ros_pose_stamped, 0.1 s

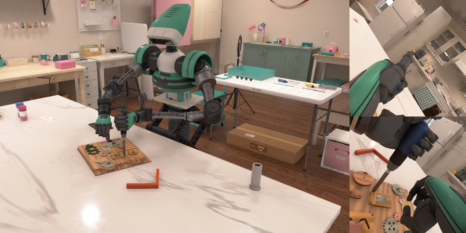R 605 98 89, 22 27 -94, 59 73 35, 3, tips 18 34 106, 18 60 108, 7 44 74, -10 40 66, -22 39 60. L 617 142 224, 83 -56 7, -56 -83 -4, 0, tips 66 -95 79, 22 -37 74, 5 -36 74, -11 -30 67, -28 -39 71. Base. Camera 1405 1267 713, -70 -63 -34, -68 74 2
right_pose: {position: {x: 0.6048, y: 0.0979, z: 0.0893}, orientation: {x: 0.328, y: 0.928, z: 0.167, w: 0.057}}
right_gripper: {position: 0.0027}
right_thumb: {thumb_x: 0.0176, thumb_y: 0.0342, thumb_z: 0.1062}
right_index: {index_x: 0.0184, index_y: 0.0603, index_z: 0.1082}
right_middle: {middle_x: 0.0067, middle_y: 0.0435, middle_z: 0.0737}
right_ring: {ring_x: -0.0101, ring_y: 0.0403, ring_z: 0.0662}
right_little: {little_x: -0.0217, little_y: 0.0387, little_z: 0.0600}
left_pose: {position: {x: 0.6173, y: 0.1418, z: 0.2238}, orientation: {x: 0.649, y: -0.213, z: 0.702, w: 0.200}}
left_gripper: {position: 0.0000}
left_thumb: {thumb_x: 0.0656, thumb_y: -0.0951, thumb_z: 0.0794}
left_index: {index_x: 0.0217, index_y: -0.0370, index_z: 0.0738}
left_middle: {middle_x: 0.0047, middle_y: -0.0362, middle_z: 0.0736}
left_ring: {ring_x: -0.0108, ring_y: -0.0299, ring_z: 0.0666}
left_little: {little_x: -0.0281, little_y: -0.0391, little_z: 0.0713}
base: {forward: 0.0000, left: 0.0000, turn_left: 0.000}

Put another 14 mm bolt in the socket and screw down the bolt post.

right_pose: {position: {x: 0.6050, y: 0.0980, z: 0.0894}, orientation: {x: 0.328, y: 0.928, z: 0.167, w: 0.057}}
right_gripper: {position: 0.0028}
right_thumb: {thumb_x: 0.0177, thumb_y: 0.0342, thumb_z: 0.1063}
right_middle: {middle_x: 0.0066, middle_y: 0.0435, middle_z: 0.0734}
right_ring: {ring_x: -0.0099, ring_y: 0.0404, ring_z: 0.0659}
right_little: {little_x: -0.0215, little_y: 0.0387, little_z: 0.0601}
left_pose: {position: {x: 0.6175, y: 0.1418, z: 0.2188}, orientation: {x: 0.650, y: -0.213, z: 0.702, w: 0.200}}
left_thumb: {thumb_x: 0.0644, thumb_y: -0.0952, thumb_z: 0.0797}
left_index: {index_x: 0.0219, index_y: -0.0388, index_z: 0.0688}
left_middle: {middle_x: 0.0047, middle_y: -0.0384, middle_z: 0.0667}
left_ring: {ring_x: -0.0109, ring_y: -0.0322, ring_z: 0.0611}
left_little: {little_x: -0.0281, little_y: -0.0395, little_z: 0.0687}
